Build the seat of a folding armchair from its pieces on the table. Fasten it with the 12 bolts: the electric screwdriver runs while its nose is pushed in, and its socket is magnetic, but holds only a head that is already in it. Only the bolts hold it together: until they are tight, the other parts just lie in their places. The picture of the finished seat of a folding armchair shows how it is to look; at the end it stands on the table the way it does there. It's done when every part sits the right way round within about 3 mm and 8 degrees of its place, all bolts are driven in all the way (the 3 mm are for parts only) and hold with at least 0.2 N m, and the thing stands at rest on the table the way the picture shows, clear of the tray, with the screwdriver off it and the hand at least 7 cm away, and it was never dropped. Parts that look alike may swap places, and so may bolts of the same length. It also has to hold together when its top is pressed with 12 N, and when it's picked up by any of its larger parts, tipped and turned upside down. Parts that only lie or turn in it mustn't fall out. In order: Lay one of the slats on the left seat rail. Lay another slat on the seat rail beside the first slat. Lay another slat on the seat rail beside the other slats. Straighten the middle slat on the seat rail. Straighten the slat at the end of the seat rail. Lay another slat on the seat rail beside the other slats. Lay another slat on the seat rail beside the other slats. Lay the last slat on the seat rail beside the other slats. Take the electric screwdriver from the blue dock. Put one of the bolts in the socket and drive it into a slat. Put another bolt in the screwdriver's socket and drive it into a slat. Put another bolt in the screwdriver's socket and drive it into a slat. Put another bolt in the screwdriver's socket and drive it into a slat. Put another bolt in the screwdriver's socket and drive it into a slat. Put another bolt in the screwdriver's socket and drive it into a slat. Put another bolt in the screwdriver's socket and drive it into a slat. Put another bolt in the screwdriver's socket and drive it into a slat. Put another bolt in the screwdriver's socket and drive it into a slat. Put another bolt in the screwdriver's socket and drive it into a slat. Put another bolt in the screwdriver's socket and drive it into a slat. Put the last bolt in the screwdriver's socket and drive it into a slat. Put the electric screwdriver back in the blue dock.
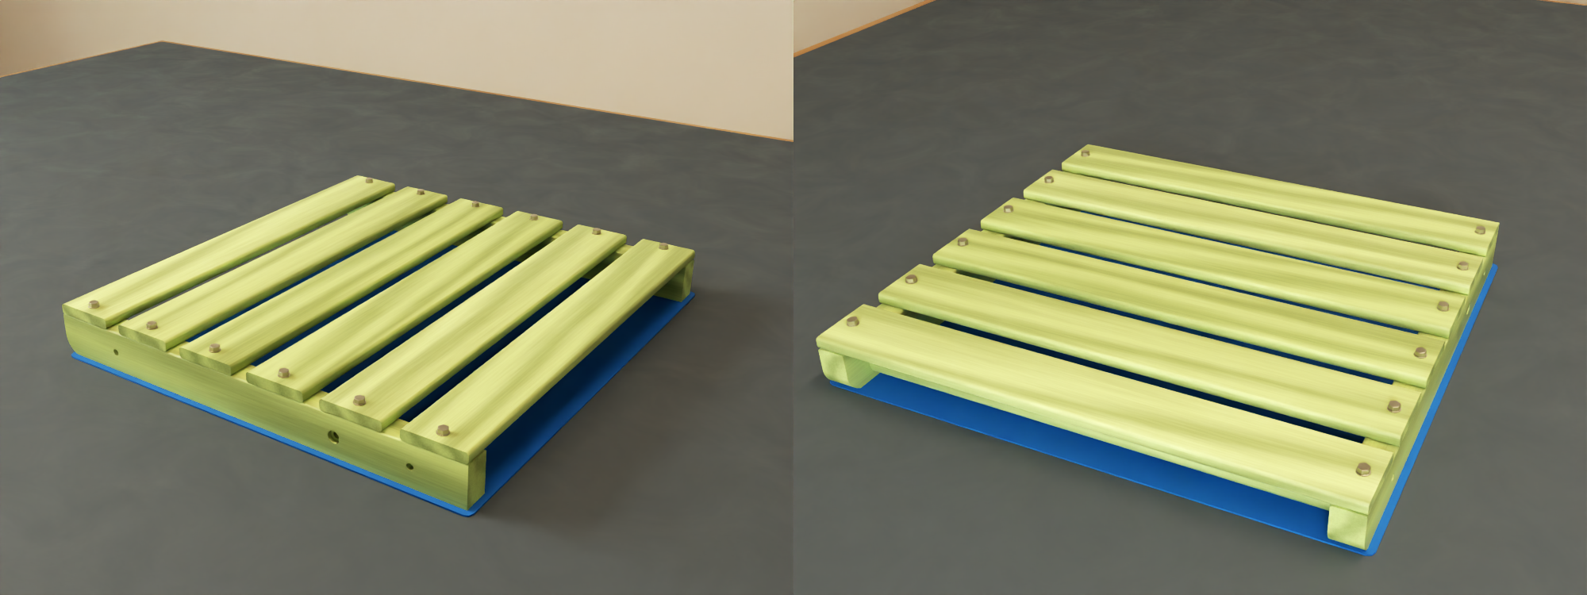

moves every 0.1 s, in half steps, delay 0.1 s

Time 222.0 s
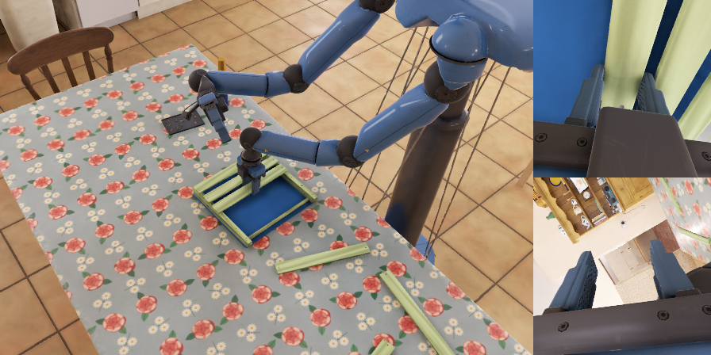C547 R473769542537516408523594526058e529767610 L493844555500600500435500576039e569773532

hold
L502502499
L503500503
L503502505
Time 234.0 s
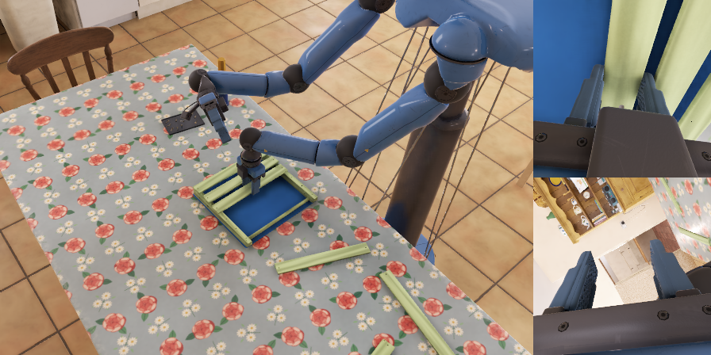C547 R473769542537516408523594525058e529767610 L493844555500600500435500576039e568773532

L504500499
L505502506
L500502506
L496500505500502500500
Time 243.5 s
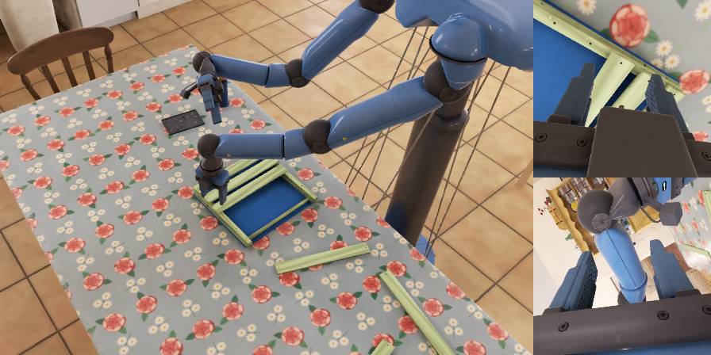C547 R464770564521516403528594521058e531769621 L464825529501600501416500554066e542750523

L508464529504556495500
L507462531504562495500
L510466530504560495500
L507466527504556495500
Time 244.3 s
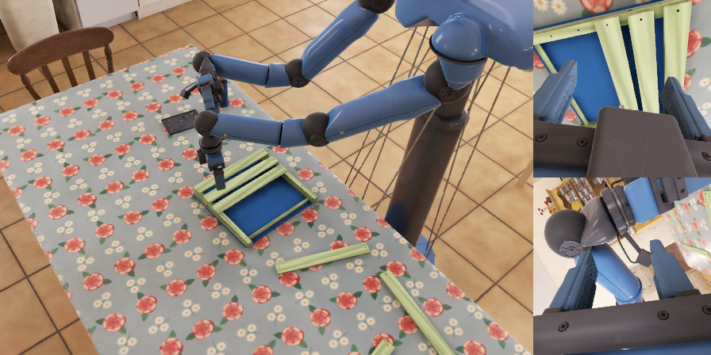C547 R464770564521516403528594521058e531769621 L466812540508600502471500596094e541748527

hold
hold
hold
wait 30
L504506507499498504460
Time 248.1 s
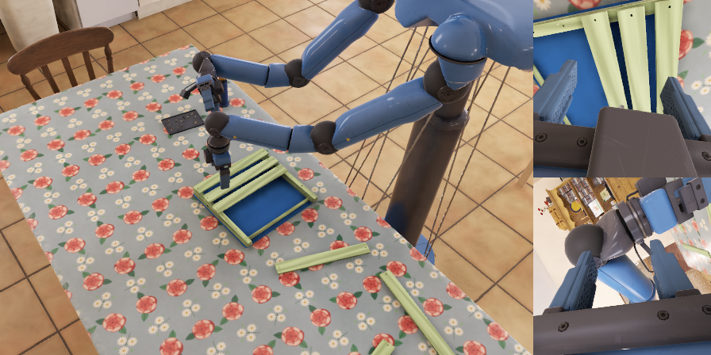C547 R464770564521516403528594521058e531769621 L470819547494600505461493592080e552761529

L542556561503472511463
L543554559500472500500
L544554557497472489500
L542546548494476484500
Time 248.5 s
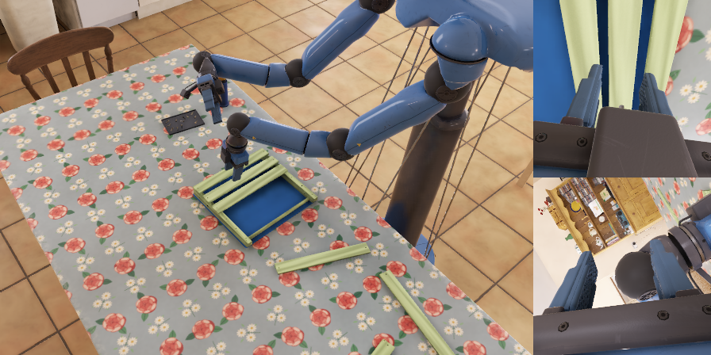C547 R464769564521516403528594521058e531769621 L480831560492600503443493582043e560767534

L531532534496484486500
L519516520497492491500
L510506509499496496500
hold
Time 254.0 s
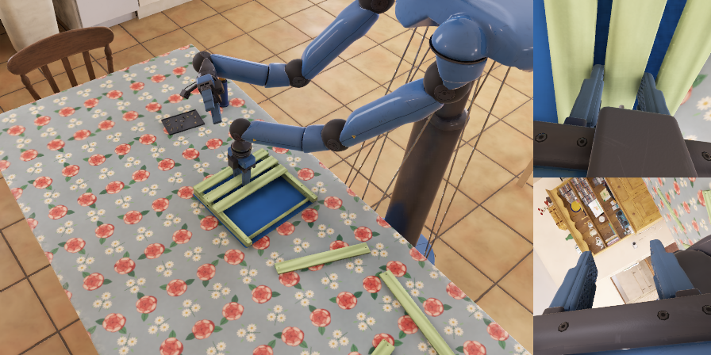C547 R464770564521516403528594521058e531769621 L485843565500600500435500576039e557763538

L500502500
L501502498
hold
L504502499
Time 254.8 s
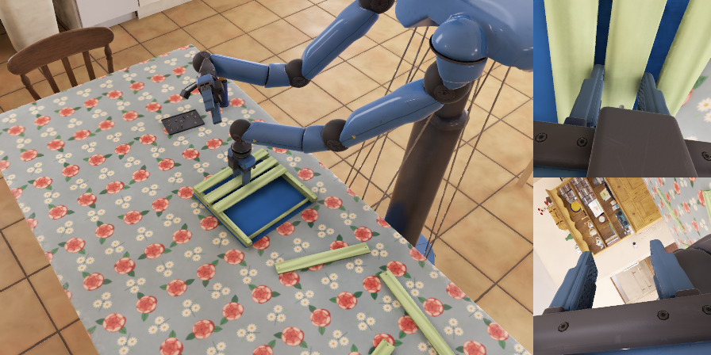C547 R464770564521516403528594521058e531769621 L485844565500600500435500576039e557763538

hold
L502504499
L504504499
L504504501
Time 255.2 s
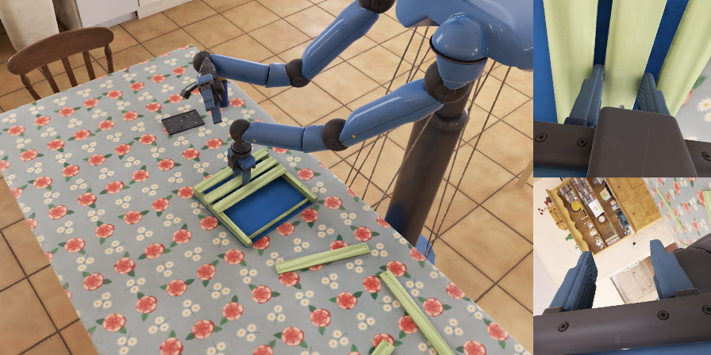C547 R464770564521516403528594521058e531769621 L485844565499600500435499576039e557763538

L501504502
hold
L500506500
hold
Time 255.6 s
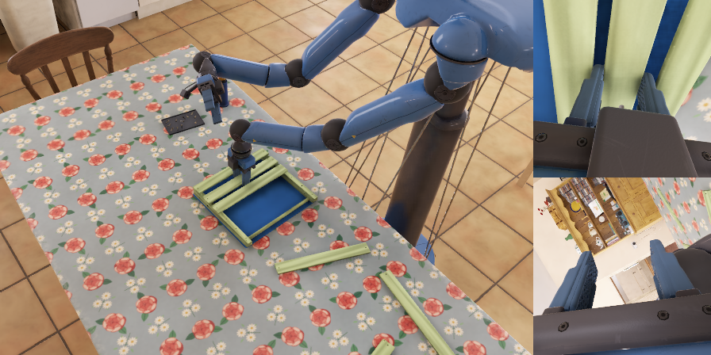C547 R464769564521516403527594521058e531769621 L485844565499600500435500576039e557763538

hold
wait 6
L500504500
L500500500
L500498500
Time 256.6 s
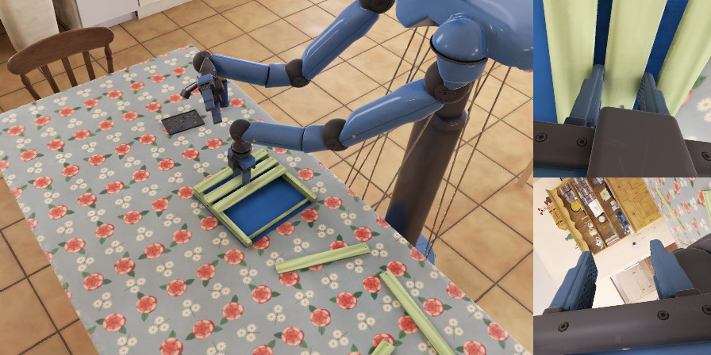C547 R464770564521516403528594521058e531769621 L485844565499600500435500576039e557763538

L502498499
hold
L501500502
L499500504
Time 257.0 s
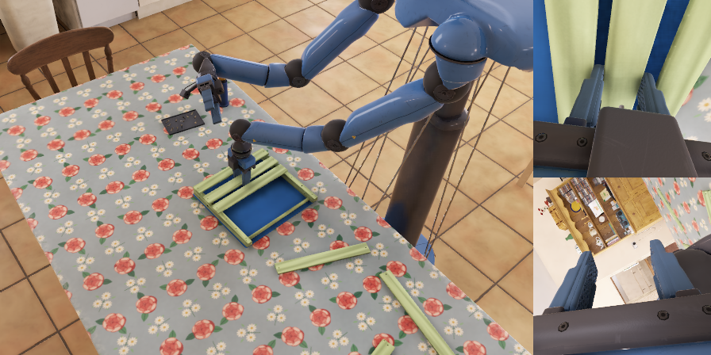C547 R464770564521516403528594521058e531769621 L485844565500600500435500576039e557763538

L496500499
L495500496
L499500496
L503500497
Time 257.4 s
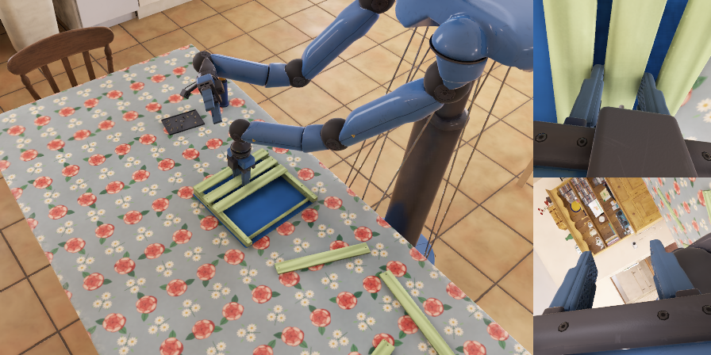C547 R464769564521516403528594521058e531769621 L484844565500600500435500576039e557763538

L504502499
L503502503
L499502504
L498504501
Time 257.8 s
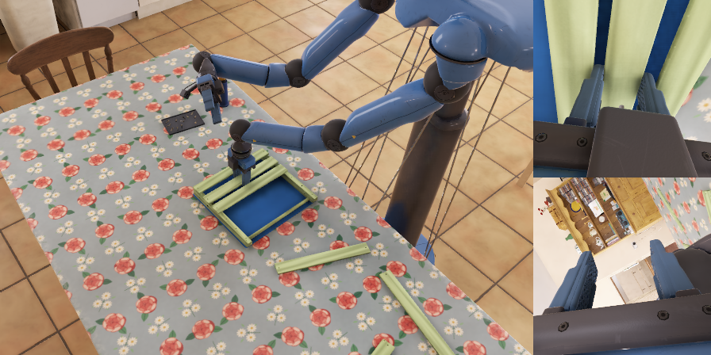C547 R464770564521516403528594521058e531769621 L485844565500600500435500576039e557763538

L498504499
L501504496
L502504499
L504504501
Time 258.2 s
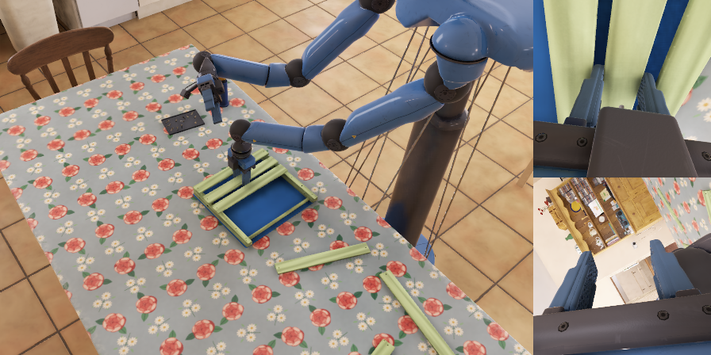C547 R464770564521516403528594521058e531769621 L485844565499600500435499576039e557763538

L501506502
hold
L499506502
L500508500
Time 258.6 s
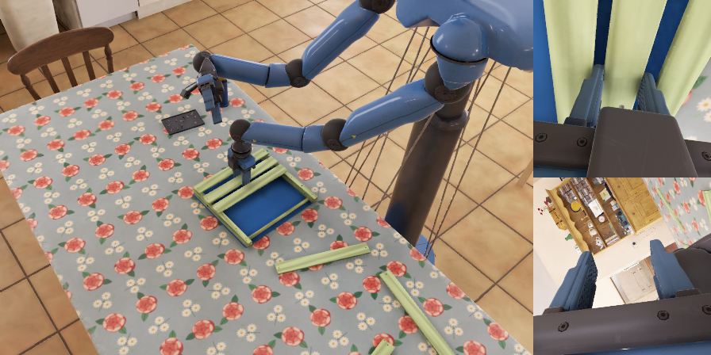C547 R464769564521516403527594521058e531769621 L485844565499600500435499576039e557763538

hold
hold
hold
hold
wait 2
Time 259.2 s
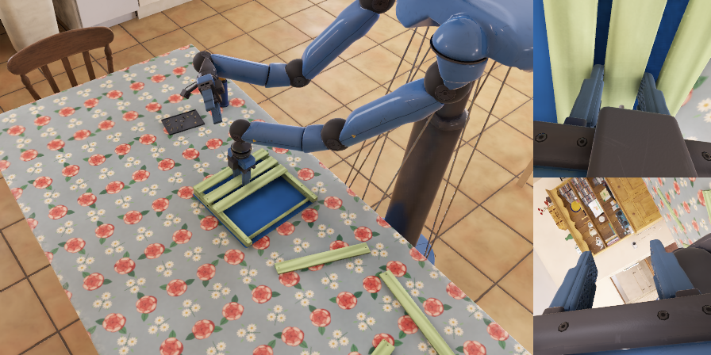C547 R464769564521516403527594521058e531769621 L485844565499600500435500576039e557763538

hold
hold
L500506500498500499514
L500506500498500499503
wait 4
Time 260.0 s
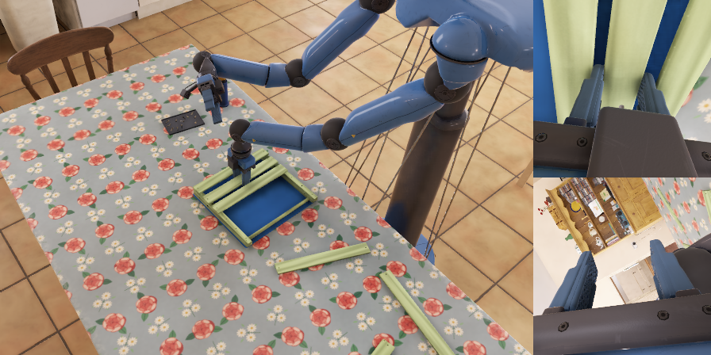C547 R464769564521516403527594521058e531769621 L485844565500600500435500576039e556762539

hold
hold
hold
hold
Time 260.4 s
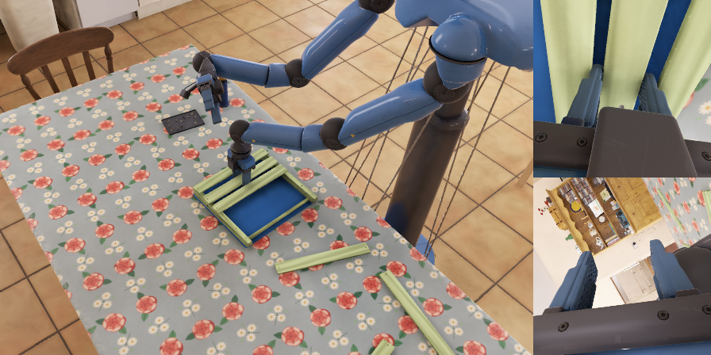C547 R464770564521516403528594521058e531769621 L485845565500600499435501576042e556762539

hold
hold
hold
hold
hold
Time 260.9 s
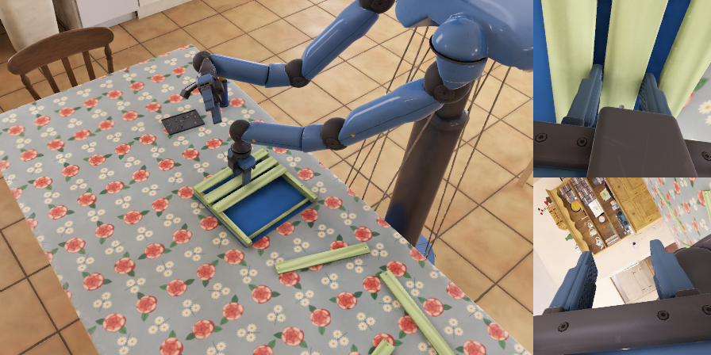C547 R464770564521516403528594521058e531769621 L485845565500600499435500576042e556762539

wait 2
L500496500
L500486500
L500476500500500500516
L495458494501500504500
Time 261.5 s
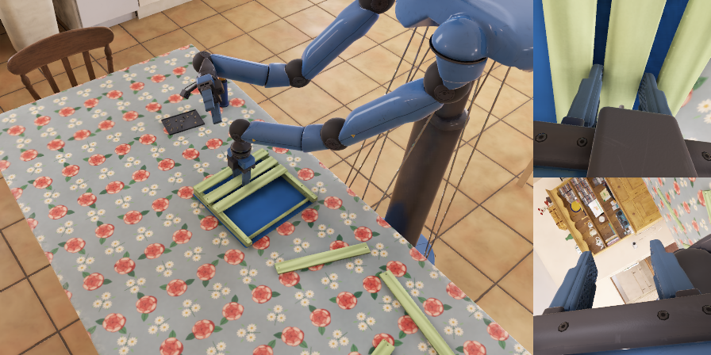C547 R464770564521516403528594521058e531769621 L484843565500600499435500576042e557763539

L486442485499500510500
L460448465497502524500
L431462446492504539500
L416472431489504538500
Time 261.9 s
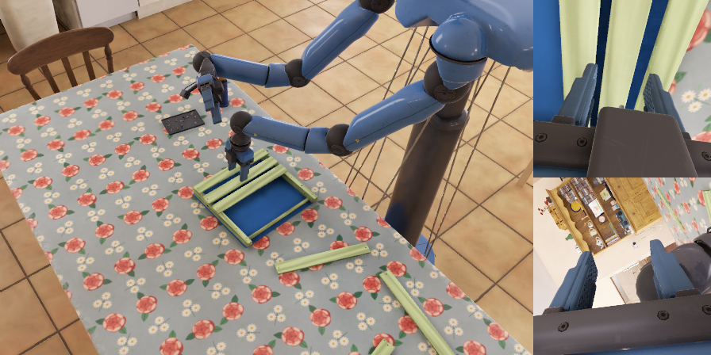C547 R464770564521516403528594521058e531769621 L478832559486599498436492577058e562768535

L415476427483504528500
L421480430479504515500
L429484437479502500500
L444486450483502495500
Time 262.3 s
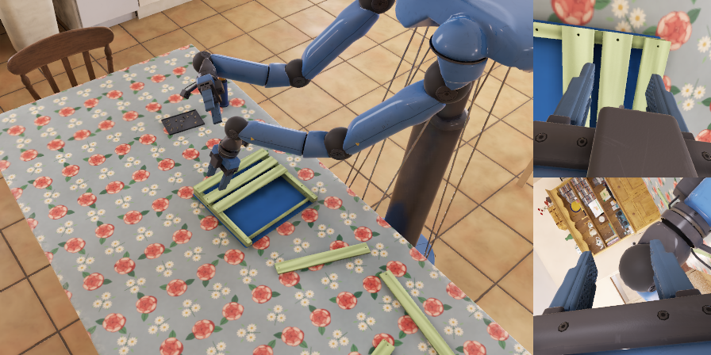C547 R464770564521516403528594521058e531769621 L460827544469594486440492580058e553761533

L464488466489502495500
L484494483495502496500
L495496494
hold
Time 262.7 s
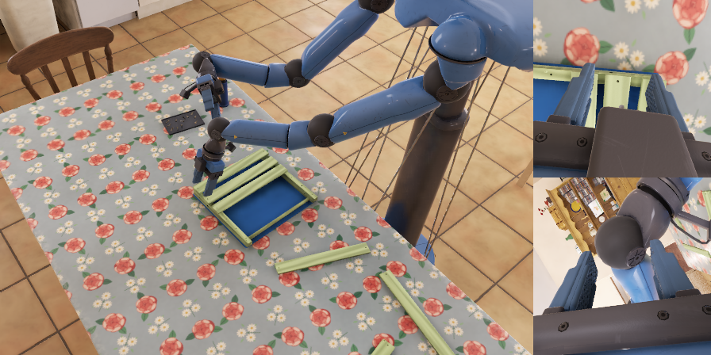C547 R464770564521516403528594521058e531769621 L453826538473594480441500581058e545753533

hold
hold
hold
hold
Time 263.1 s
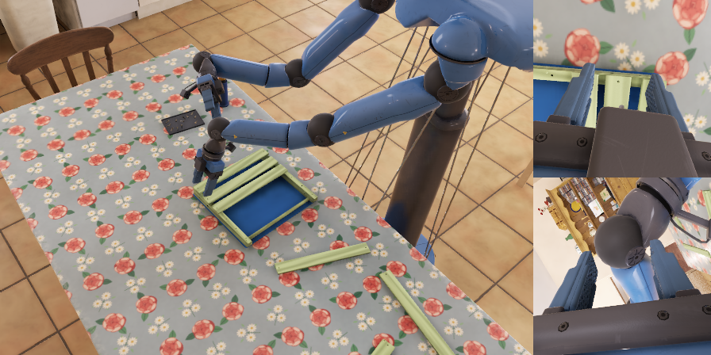C547 R464770564521516403528594521058e531769621 L453826538472594480441500581058e546753533

hold
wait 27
L514498508502496499500
L535494523508490494500
L557492540514484489500
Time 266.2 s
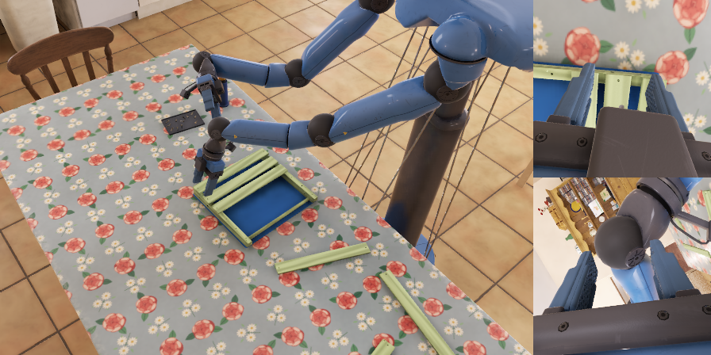C547 R464770564521516403528594521058e531769621 L456826539474595481439499579058e548756533

L574490553519478487500
L586488561521476485500
L589484564523474486500
L589484564524474484500
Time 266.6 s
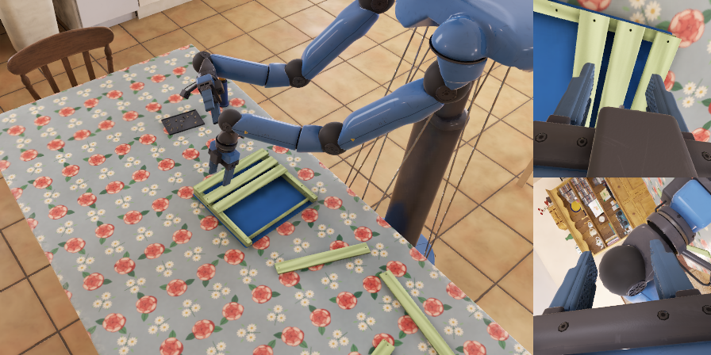C547 R464770564521516403528594521058e531769621 L470823549484598490428496570058e556763534

L589484566524474484500
L589484566522474483500
L589484564522474482500
L592482563524474482500
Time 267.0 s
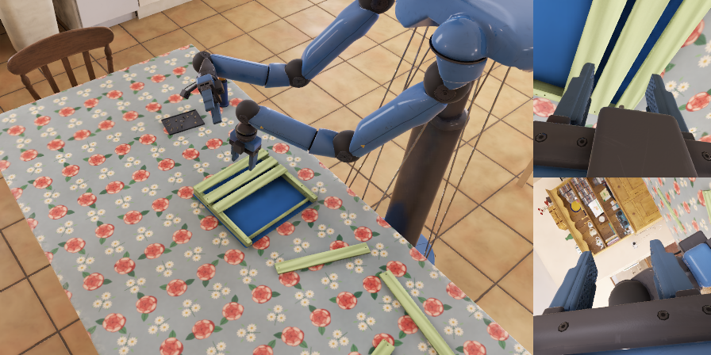C547 R464770564521516403528594521058e531769621 L492819566497600507414494551058e569773534

L592480563524474484500
L588482562524476484500
L582484560524476484500
L568486552519480487500
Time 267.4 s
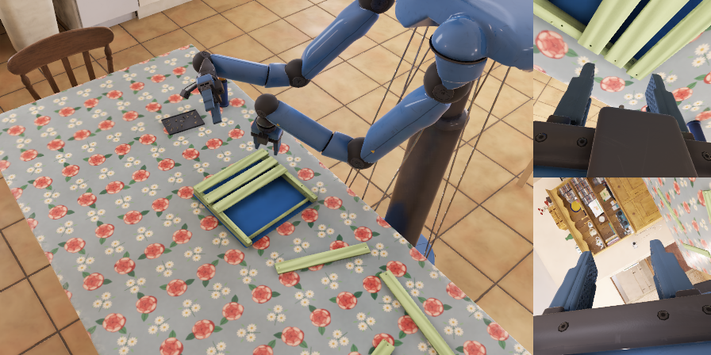C547 R464770564521516403528594521058e531769621 L511815579505597524406497533058e580779533

L548490535513486491500
L527494521508492494500
L510498507
hold
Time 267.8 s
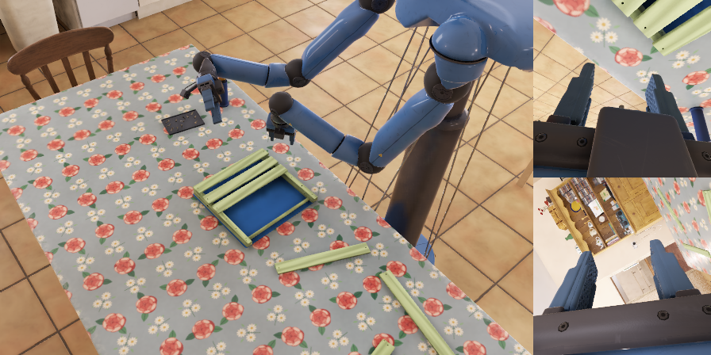C547 R464769564521516403528594521058e531769621 L520813586508594533403500524058e584780532

L500500500
hold
hold
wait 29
L490506499497506503489
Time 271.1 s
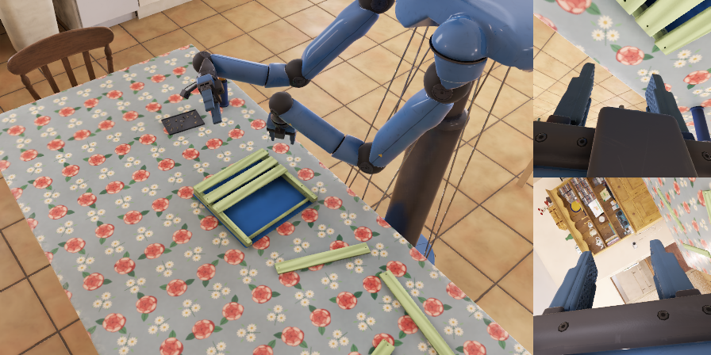C547 R464770564521516403528594521058e531769621 L520813586508594533403500524058e584780532

L470518497489514507500
L445532494482524511500
L422544489475534515500
L410550486470540518500
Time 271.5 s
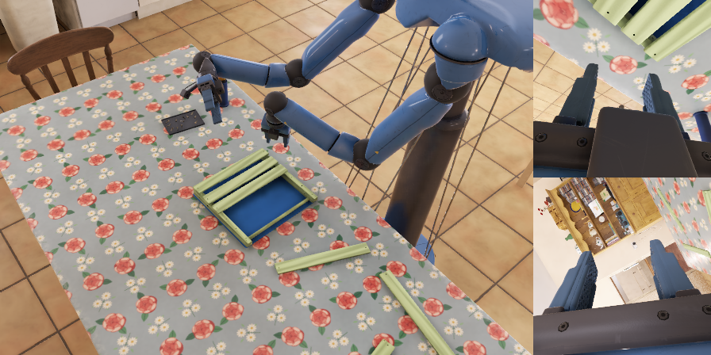C547 R464769564521516403527594521058e531769621 L511819585506597522407497537047e576776537

L410550486469542520500
L412550486469542520500
L414548489471542521500
L428540491476536518500
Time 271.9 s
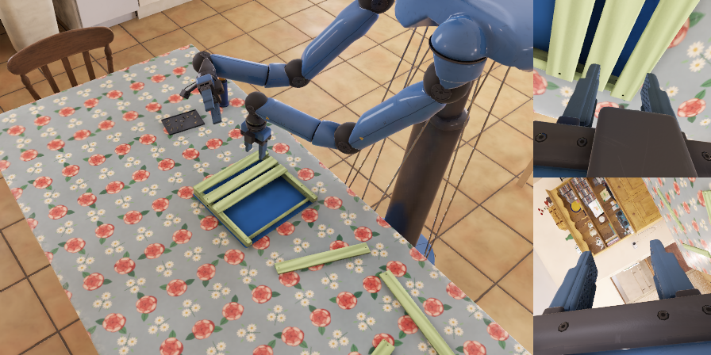C547 R464770564521516403528594521058e531769621 L492831582496600499424498565047e563765546

L448526493481524513500
L470514495489514509500
L488504498
hold
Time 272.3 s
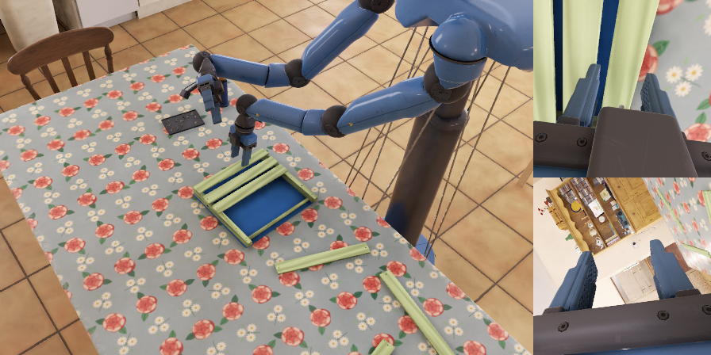C547 R464770564521516403528594521058e531769621 L482836580488599488436501577047e557759549

hold
hold
hold
hold
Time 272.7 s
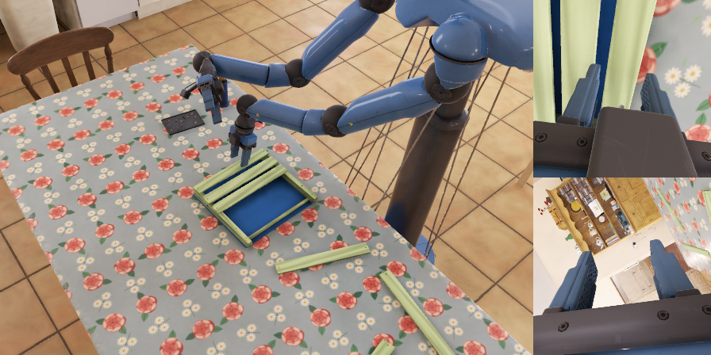C547 R464770564521516403528594521058e531769621 L482836580487598488436501577047e557759549

hold
hold
hold
L500508500
L498522499
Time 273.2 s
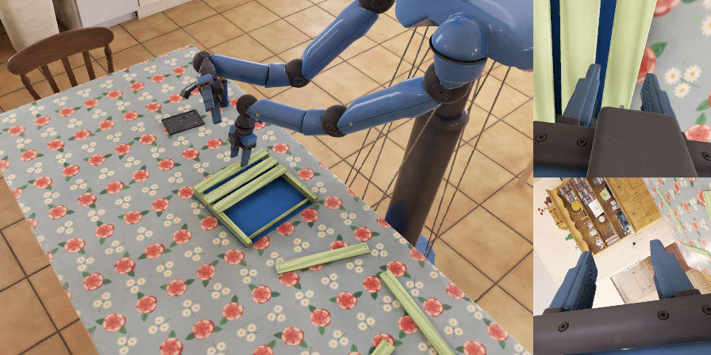C547 R464770564521516403528594521058e531769621 L482837580487598488436501577047e557759549

L498526501
L498516501
L499508502
L500504500
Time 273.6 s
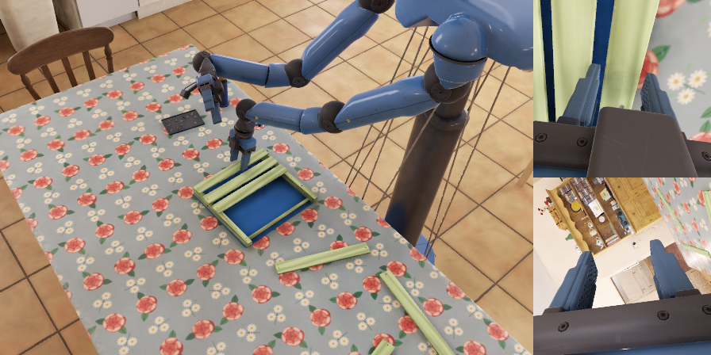C547 R464770564521516403528594521058e531769621 L481841580487598488436501577047e555756551

L500502500
L500502500
L500504500
L500506500
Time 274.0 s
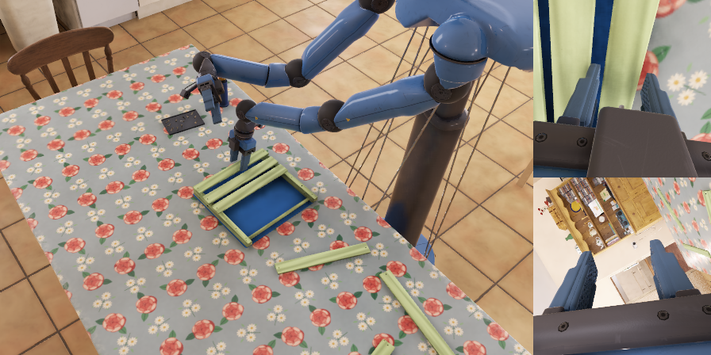C547 R464770564521516403528594521058e531769621 L481842580487598488436500577047e554755551

L500504500
L500502500
L502502501
L502504501
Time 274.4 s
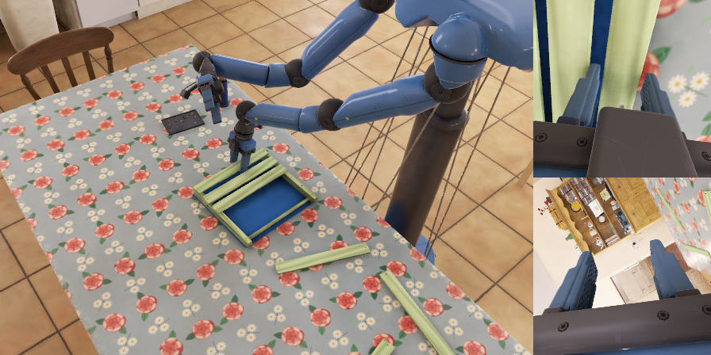C547 R464770564521516403528594521058e531769621 L481843580487598488436500577047e554754551

hold
L500500500
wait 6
L501500498500500500478
hold
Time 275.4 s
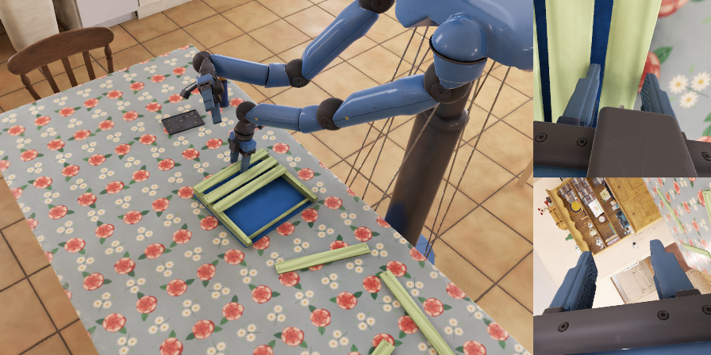C547 R464770564521516403528594521058e531769621 L482843580487598488436501577047e554754551

hold
hold
hold
hold
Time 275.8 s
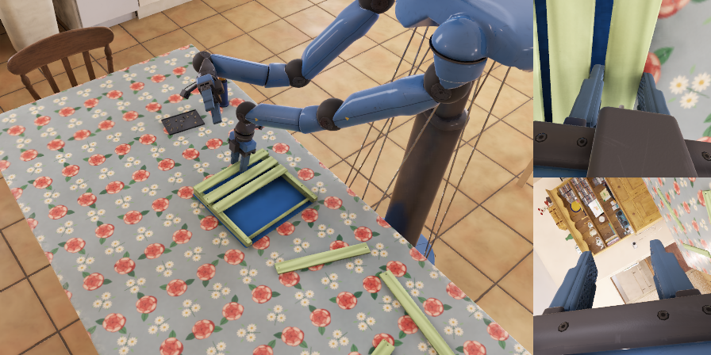C547 R464770564521516403528594521058e531769621 L482843580487598488436501577039e554754551

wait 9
L499496502
hold
L501496498500498500500
L502500494
L502502494500498500500
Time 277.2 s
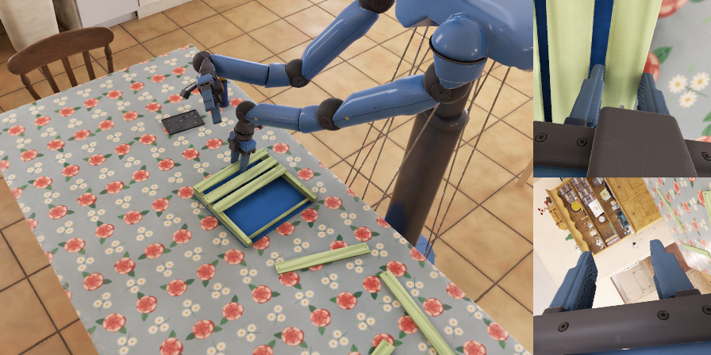C547 R464770564521516403528594521058e531769621 L481843580487599488435501576039e554755551

L501500496
L501500496
hold
L501502498
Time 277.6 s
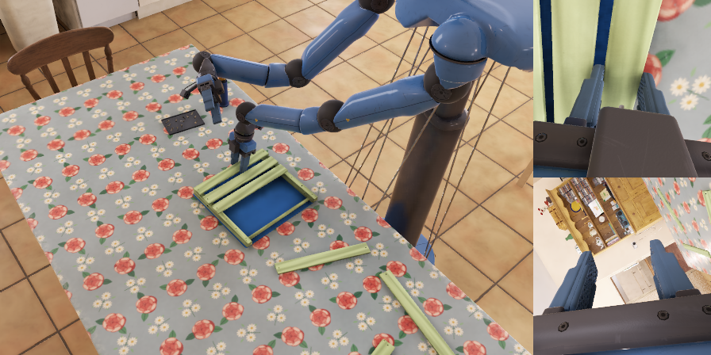C547 R464770564521516403528594521058e531769621 L482843579487599488435501576039e554755550

L501502498
L502502501
L503502503
hold
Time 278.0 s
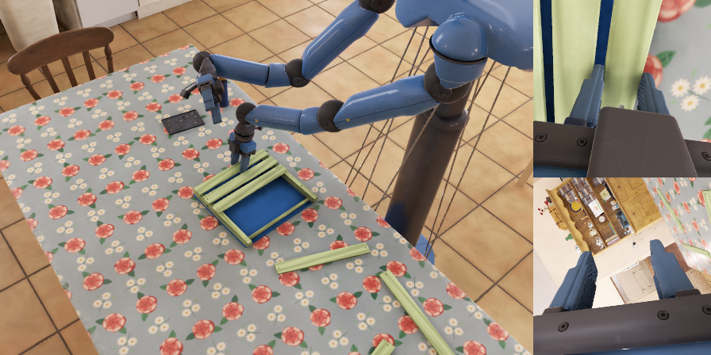C547 R464770564521516403528594521058e531769621 L482843579487598488435500576039e554755550

L499502502
L498504499
L499504498
L501504496
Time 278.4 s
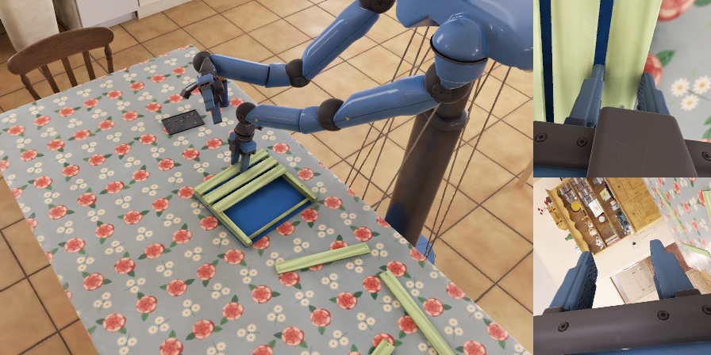C547 R464769564521516403527594521058e531769621 L482843579487598489434500576039e554754551

L503504497
L504504501
L501504502
hold
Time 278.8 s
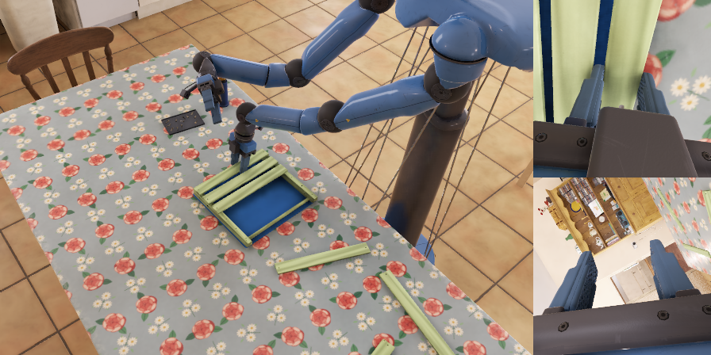C547 R464769564521516403528594521058e531769621 L482843579487598488434500576039e554755551

L500506500
hold
hold
hold
hold
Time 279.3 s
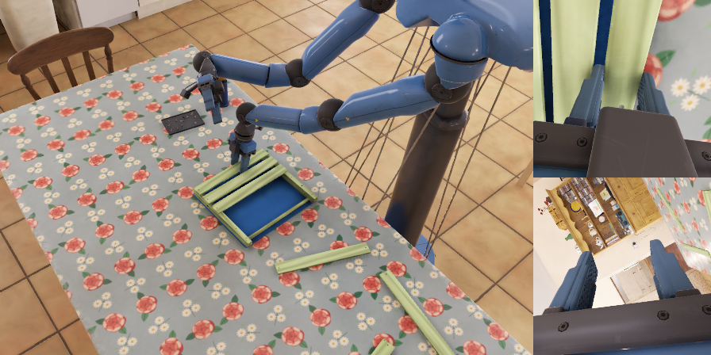C547 R464769564521516403527594521058e531769621 L482843579487598488435500576039e554754551

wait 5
L501502498
L501498498
L502498499
L502498499
